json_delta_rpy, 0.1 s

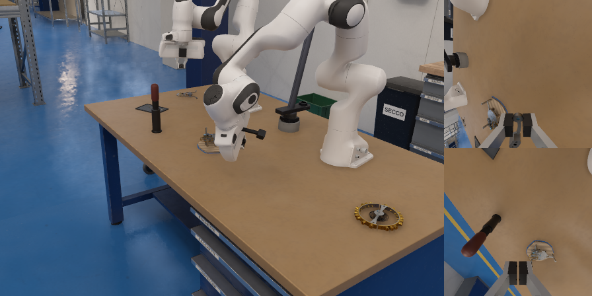R 412 -294 292, 7 2 -100, -92 39 -5, 2. L 479 268 131, -59 -21 -78, 64 46 -61, 11. Camera 1313 1357 713, -52 -75 -40, -83 56 2

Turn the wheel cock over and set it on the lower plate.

{"right": {"position": {"x": -8.4, "y": 17.7, "z": 11.4}, "rotation": {"roll": 0.3, "pitch": -1.7, "yaw": 3.6}, "grip": 0.09}, "left": {"position": {"x": -6.8, "y": -12.0, "z": 12.1}, "rotation": {"roll": 4.0, "pitch": 8.3, "yaw": 5.2}, "grip": 0.10}}
